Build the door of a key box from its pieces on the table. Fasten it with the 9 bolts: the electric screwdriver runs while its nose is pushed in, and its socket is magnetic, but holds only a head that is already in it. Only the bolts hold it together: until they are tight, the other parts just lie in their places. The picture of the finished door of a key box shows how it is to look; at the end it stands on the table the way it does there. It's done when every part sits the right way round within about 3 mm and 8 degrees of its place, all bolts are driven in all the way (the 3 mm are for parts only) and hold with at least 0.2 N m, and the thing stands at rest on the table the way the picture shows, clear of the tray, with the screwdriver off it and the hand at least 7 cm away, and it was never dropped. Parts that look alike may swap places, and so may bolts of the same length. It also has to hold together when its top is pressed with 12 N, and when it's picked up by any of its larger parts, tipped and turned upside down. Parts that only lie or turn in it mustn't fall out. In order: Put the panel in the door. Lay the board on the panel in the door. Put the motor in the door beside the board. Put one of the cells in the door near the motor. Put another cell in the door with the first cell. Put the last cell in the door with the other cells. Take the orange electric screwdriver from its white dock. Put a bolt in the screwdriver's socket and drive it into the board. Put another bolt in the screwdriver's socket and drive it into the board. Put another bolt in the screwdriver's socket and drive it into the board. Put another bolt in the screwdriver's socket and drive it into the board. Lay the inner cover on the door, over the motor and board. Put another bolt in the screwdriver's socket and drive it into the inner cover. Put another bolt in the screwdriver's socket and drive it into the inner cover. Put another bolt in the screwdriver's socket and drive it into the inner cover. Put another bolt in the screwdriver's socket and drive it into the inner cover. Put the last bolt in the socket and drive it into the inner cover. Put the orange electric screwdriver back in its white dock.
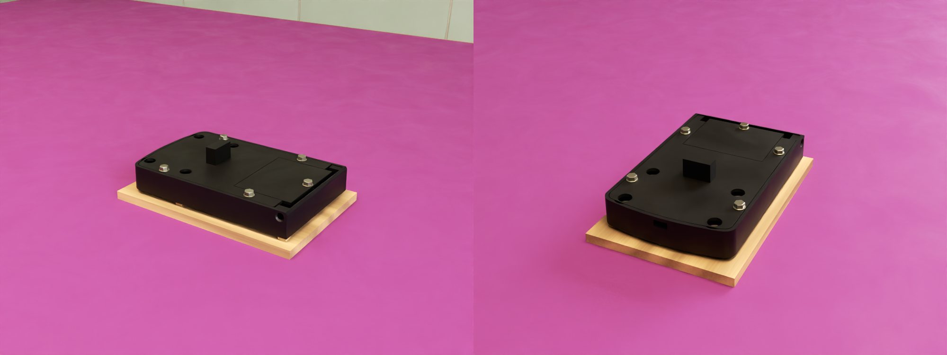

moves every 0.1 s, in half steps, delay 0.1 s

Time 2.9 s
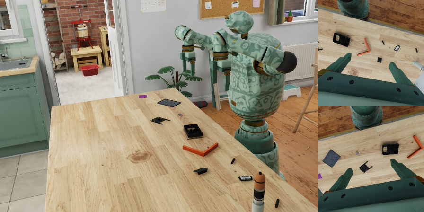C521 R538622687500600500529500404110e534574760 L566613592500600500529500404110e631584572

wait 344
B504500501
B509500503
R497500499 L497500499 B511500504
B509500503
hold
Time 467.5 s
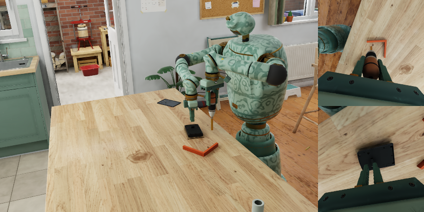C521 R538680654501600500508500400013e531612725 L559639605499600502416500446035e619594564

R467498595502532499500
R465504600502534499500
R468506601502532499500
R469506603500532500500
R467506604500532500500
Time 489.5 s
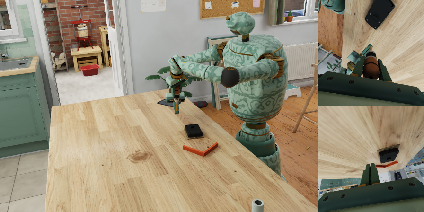C521 R518680677503568427600500504002e537630785 L518643660497590544415521451035e577603593

R503498501 L501504502
L501502502
hold
L501500502
hold
hold
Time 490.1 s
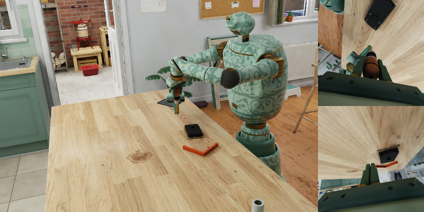C521 R518680677503569427600500504002e537630785 L518645660498590544415522451035e577604593

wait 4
L502502504
L501506506
L501508506
L501508506
L501508506
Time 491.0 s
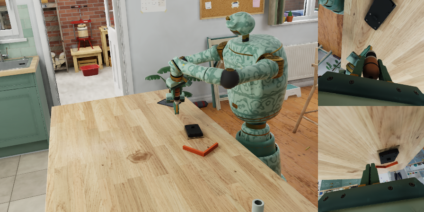C521 R518681677503569428600500504002e537630785 L518646661498590543415521451035e577605594

hold
L502504504
L501500502
L502496499
L502494499
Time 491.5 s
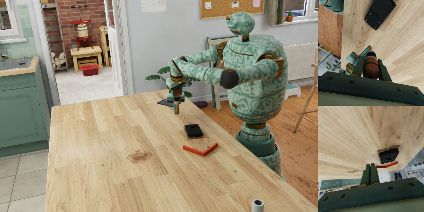C521 R518681677502569428600500504002e537630785 L518646661498590543415522451035e576605594

L502496499
hold
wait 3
R502498499498500501514
R502498499498500501506
hold
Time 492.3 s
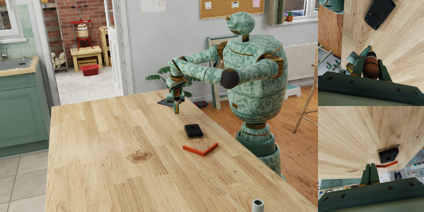C521 R518680677502568427600501504013e537630785 L518646661498590543415521451035e577605594

hold
R502500499500500500509
L502492499
R501500502 L503488496
L502486495
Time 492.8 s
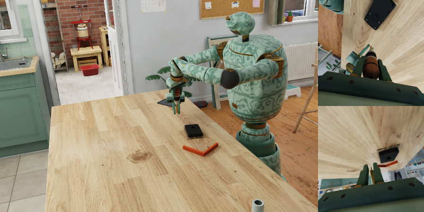C521 R518680677502568427600501504015e537631785 L518645661498590544415521451035e577605594

L500488496
hold
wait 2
L503496501
hold
hold
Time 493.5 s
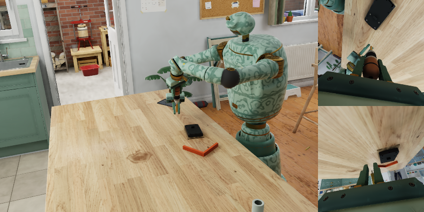C521 R518680677502568427600501504015e537631785 L518644660498590544415521451035e577604593

hold
hold
hold
hold
hold
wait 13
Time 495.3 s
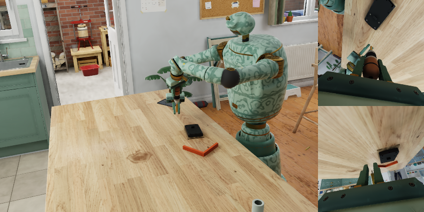C521 R518680677502568427600501504015e537631785 L518644660498590544415521451035e577604593

hold
hold
R502496504 L502492499
R501490511 L502484499
R501480524502500499500 L513480500496500500500
R499472543503502496500 L538486501485500501500
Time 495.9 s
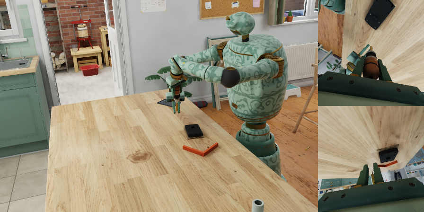C521 R518679679503568427600500504015e538630786 L518642660498590543415521451035e577603593

R497474564508510489500 L559498497475500499500
R494490586517522480500 L571510494470500499500
R491504598524530472500 L577516493468500498500
R491510603526532471500 L580518495467500497500e506450504
R490510604527534473500e526466543 L574522496468500498500
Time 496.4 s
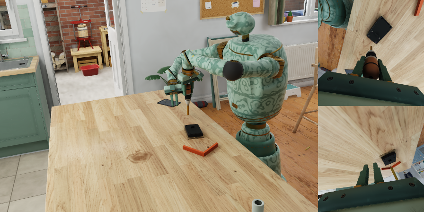C521 R516676700502578437598485485015e543622798 L536644659498598518416508447035e580594591

R491512606528536475500 L560532494475500499500
R490514604529538477500 L538532496484500499500
R490516604527540478500 L520528499
R488514605528540479500 L504516500
R489514606527540482500 L500508500
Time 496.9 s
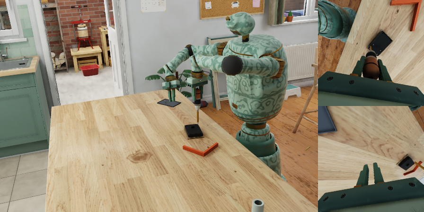C521 R512679729501590457581474447015e551615809 L547652658499600502416500446035e580589593

R487512607529542486500
R489512606528542488500 L503498501
R489512606528542488500
R489510606527544491500
R487510607526544494500
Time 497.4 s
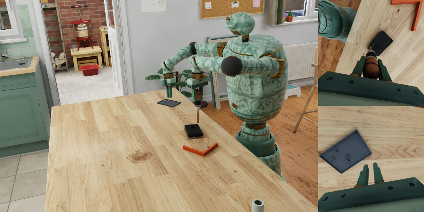C521 R509683757501598481550483415015e559612816 L547653658499600502416500446035e579590593

R488508609527544495500
R491516594525538496503
R495536565517526498500
R497544535509514500495e496502496
R500534513
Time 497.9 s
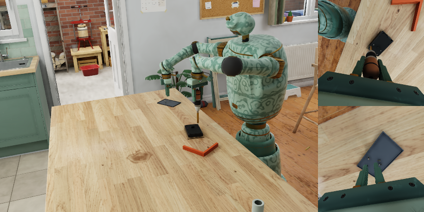C521 R506689781501600500518500402018e563612819 L547653658499600502416500446035e579590593

R501518502
R502510499
R501504497501500502500
R502500499
hold
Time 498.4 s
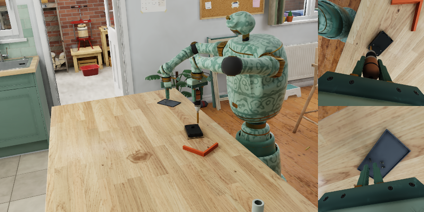C521 R506693781500600501517501402013e562612818 L547653658499600502416500446035e580590593

hold
hold
hold
hold
hold
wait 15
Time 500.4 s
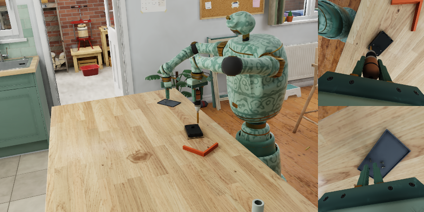C521 R506693781500600501517501402013e562612818 L547653658499600502416500446035e580590593

hold
hold
hold
hold
hold
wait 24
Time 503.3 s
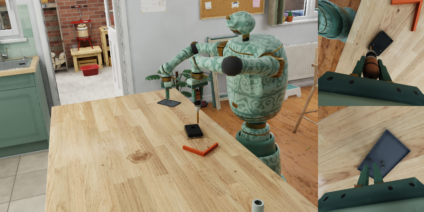C521 R506693781500600501517501402013e562612818 L547653658499600502416500446035e580590593

hold
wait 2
R503506501 L500502500
R504516500500498500503 L501508502e494514501
R504520500e495504498 L501510502
R503516501500500500495 L498506501
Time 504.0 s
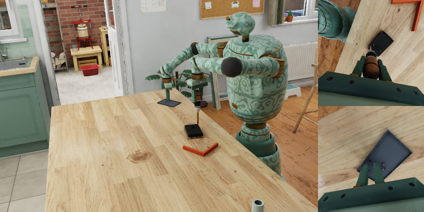C521 R507696781500600501518501402016e562613818 L547655658499600502416500446035e579591593

R503508501 L501500502
R504510500 L505502502
R500506500500500500505 L502500499
R500504500
L502502499
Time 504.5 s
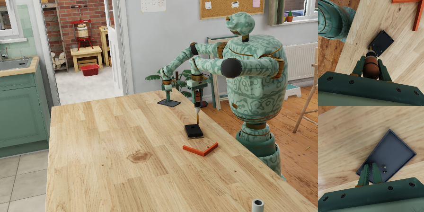C521 R507699781500600501518501402011e561613818 L547656658499600502416500446035e579592593

hold
hold
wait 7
L500500500
L500496500
L502494499
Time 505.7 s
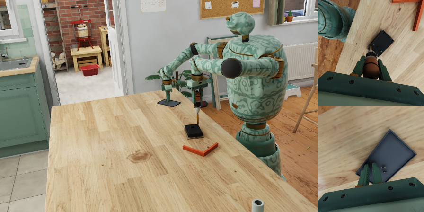C521 R507699781500600501518501402011e561613818 L547656658499600502416500446035e579592593

L502494499
hold
L500498500
hold
L502500499
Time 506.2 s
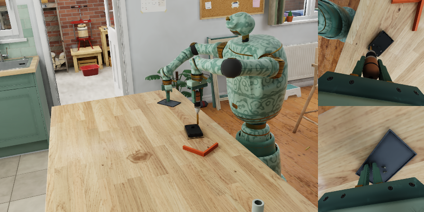C521 R507699781500600501518501402011e561613818 L546656658499600502416500446035e579592593

L502500499
L502500499
hold
hold
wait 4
R502500499500500500489 L502500499
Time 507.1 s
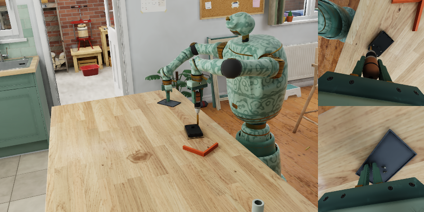C521 R507699781500600501518501402011e561613818 L547656658499600502416500446035e579592593

L502504499
L500508500
L501508502
L503510501
L500510500
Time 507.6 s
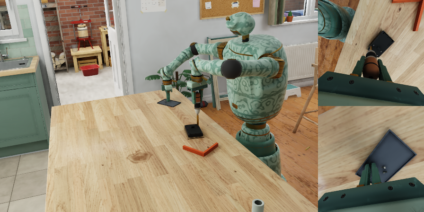C521 R507699781500600501518501402006e561613818 L547657658499600502416500446035e579593593

L500510500
hold
R497498499 L500508500500500500500
R494498492 L500508500
R489498488
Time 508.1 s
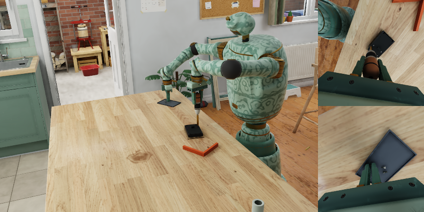C521 R507699781500600501518501402006e561613817 L546658658499600502416500446035e578594593

R488498486
R489500488
R495500494
R499500498500500500515
R500498500500500500507 L500510500
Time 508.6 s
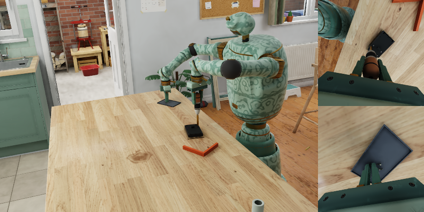C521 R504699778500600501518501402006e558614815 L546658658499600502416500446035e578594593

hold
hold
hold
hold
R504500500501500497500 L503512501
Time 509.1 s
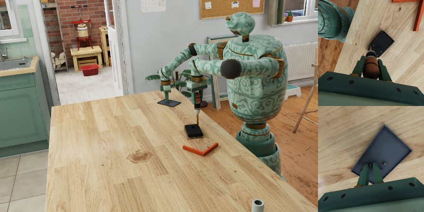C521 R504699778500600501518501402013e558614815 L546658658499600501416500446035e578594593

R514498502501500493500
R521498503502500490500 L500512500
R520498504501500488500
R514498502502500490500
R509498500501500493500
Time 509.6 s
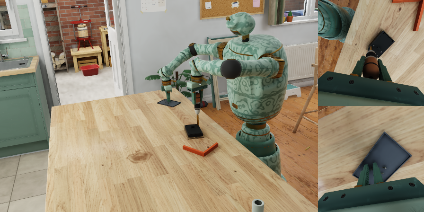C521 R508698779507600502518500402013e558614816 L546658658499600501416500446035e578593593

R506500499500500496500 L502512499
hold
hold
hold
hold
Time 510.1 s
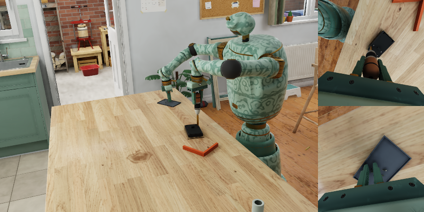C521 R510698779510599502518500402013e558614815 L547658658499600501416500446035e578594593

hold
L500514500
hold
hold
L500516500
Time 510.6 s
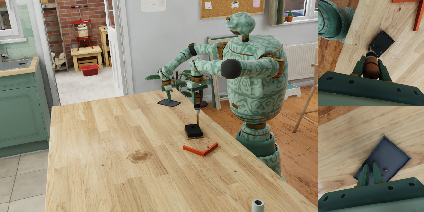C521 R510698779510599502518500402013e558614815 L546658658499600501416500446035e578594593

hold
hold
L500516500
hold
hold
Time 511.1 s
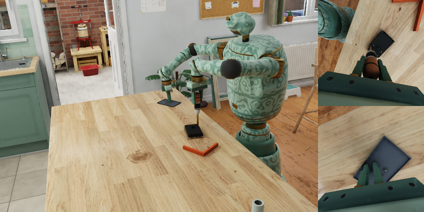C521 R510698779510599502518500402013e558614815 L546658658499600501416500446035e578594593

hold
hold
hold
hold
hold
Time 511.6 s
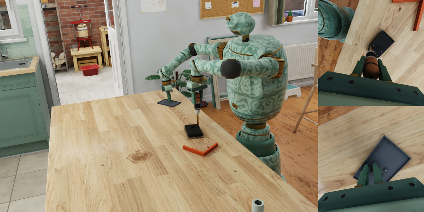C521 R510698779510599502518500402013e558614815 L546658658499600501416500446035e578593593

hold
hold
hold
hold
hold
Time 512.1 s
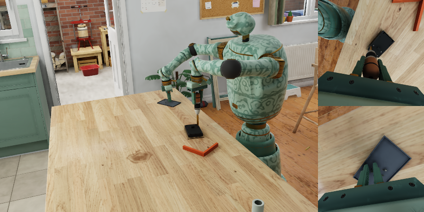C521 R510698779510599502518500402013e558614815 L546658658499600501416500446035e578593593

hold
hold
hold
L502518499
hold
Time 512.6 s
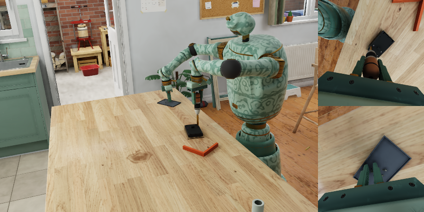C521 R510698779510599502518500402013e558614815 L546658658499600501416500446035e578593593

hold
hold
hold
hold
hold
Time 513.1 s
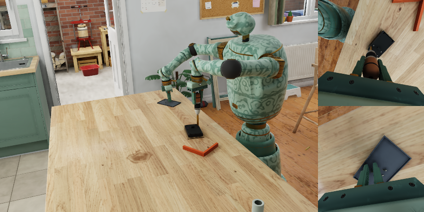C521 R510698779510599502518500402013e558614815 L547658658499600501416500446035e578594593

hold
hold
hold
hold
L499514498
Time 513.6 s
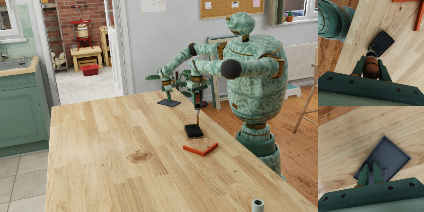C521 R510698779510599502518500402013e558614815 L547658658499600502416500446035e578594593

hold
hold
L501514497
hold
hold
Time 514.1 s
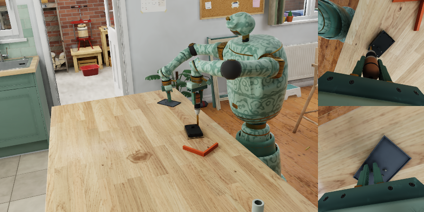C521 R510698779510599502518500402013e558614815 L546658658499600502416500446035e578594593

L499514498
hold
hold
L501514497
hold
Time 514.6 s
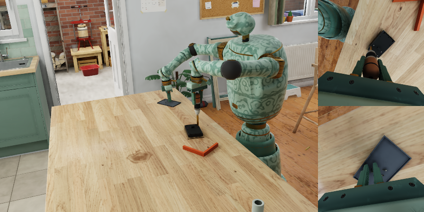C521 R510698779510599502518500402013e558614815 L546659658499600502416500446035e578594593

L499514498
hold
hold
L501514497
hold
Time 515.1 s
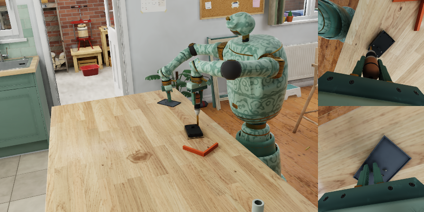C521 R510698779510599502518500402013e558614815 L546659658499600502416501446035e578594593

hold
hold
hold
hold
hold
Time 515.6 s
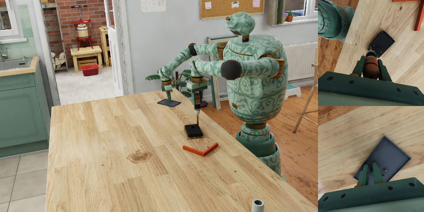C521 R510698779510599502518500402013e558614815 L546659658499600502416500446035e578595593

hold
hold
hold
hold
L499514498
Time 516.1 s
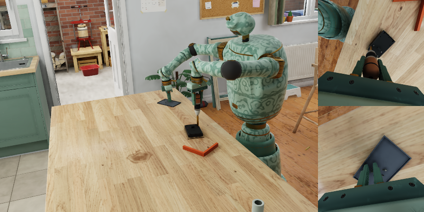C521 R510698779510599502518500402013e558614815 L546659658499600502416500446035e578595592

L499512498
hold
hold
hold
hold
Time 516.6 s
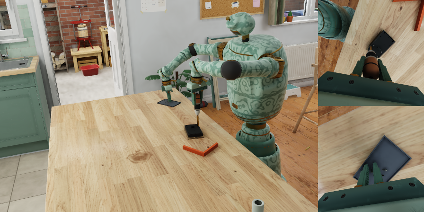C521 R510698779510599502518500402013e558614815 L546659658499600502416500446035e578595593

hold
hold
hold
hold
hold
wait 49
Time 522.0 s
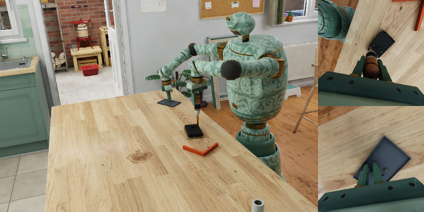C521 R510698779510599502518500402013e558614815 L546659658499600502416500446035e578595593

hold
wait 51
L498508496501500497500
R497502499502500499497 L492504493504500494500
R497504499502502499506 L492502493504500494500
hold
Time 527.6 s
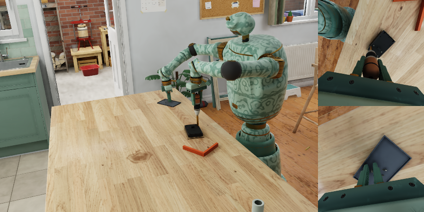C521 R509698779511599503518501402012e557614815 L546659658502600504416504446035e578595592

R498502501
R498502501500500500491
hold
hold
hold
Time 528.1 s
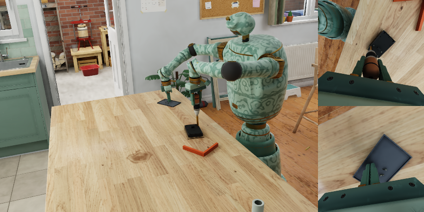C521 R509699779511599503517501401002e557614815 L545659657503600505416505446035e579595592

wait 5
R500496500
R500486500
R501466497498498501500 L496502496501500497500
R502446490498496501500 L488500490504500491500
R504448464491488500500 L484500486508500485500
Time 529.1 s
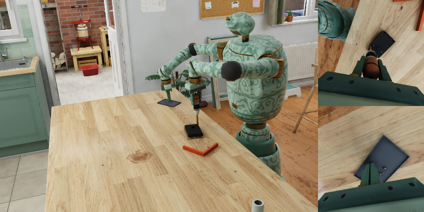C521 R509695779510599502518501402002e558613816 L545658657504600506416506446035e579596592

R508466427480472501500 L482504487508500485500
R508482404475462504500 L481504489508500485500
R510492399471462505500 L481506489510500484500
R510496396471462508500 L483506488510500484500
R509496394470460511500 L486508489509500487500
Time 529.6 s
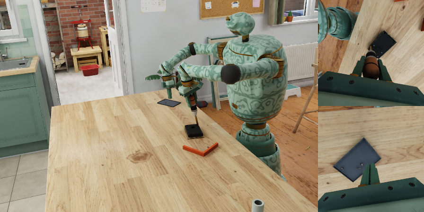C521 R511687760509599488542485411002e556613814 L539659654520597515418525448035e577600593

R509494394471460513500 L487508491508500489500
R509492397471462514500e475508477 L487506493506500490500
R509490397472462516500 L493504495504500494500
R507488398473464518500 L499498498
R509490397471464519500 L503492501499500503500
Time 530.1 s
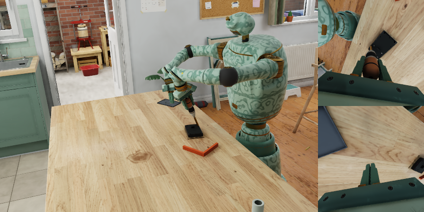C521 R513685731507593465574472439002e549616808 L536660651531593522422538450035e576603595

R509490397471464522500 L506486504496500506500
R509488397471466523500 L515474508492500511500
R510486396472466525500 L523460511489500519500
R510488399471468528500 L518446513494498523500
R506490401472470530500 L503434514504498525500
